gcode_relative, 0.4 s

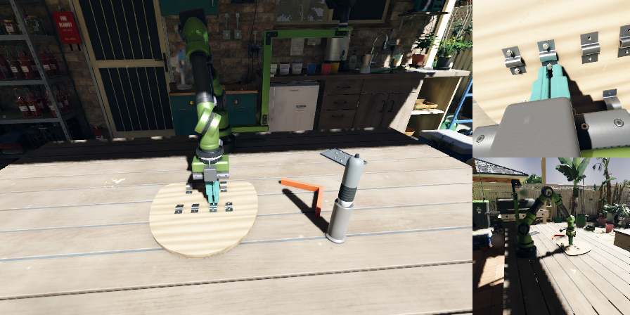R 402 -8 31, 5 0 -100, -3 -100 0, 6. Camera 906 29 422, -88 5 -47, 7 100 -2

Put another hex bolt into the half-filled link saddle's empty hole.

G91 G1 X-0.6 Y0.9 Z-2.4 A0.0 B0.0 C0.0 S3.8
